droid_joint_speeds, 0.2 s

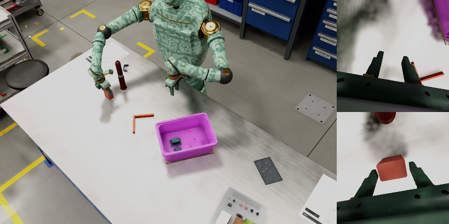R joints 91 33 -99 64 126 -98 71, 569 -256 60, -18 3 -98, 17 99 0, 69. L joints 79 46 -68 120 127 -130 27, 428 190 172, 0 0 -100, 100 0 0, 41. Torso joints 278. Base. Camera 1486 947 1521, -51 -39 -76, -56 83 -6

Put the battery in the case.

[-0.09, -0.01, 0.00, -0.01, -0.11, 0.12, -0.02, 0.37, 0.00, 0.00, 0.00, 0.00, 0.00, 0.00, 0.00, 0.63, 0.000, 0.000, 0.000, 0.00]
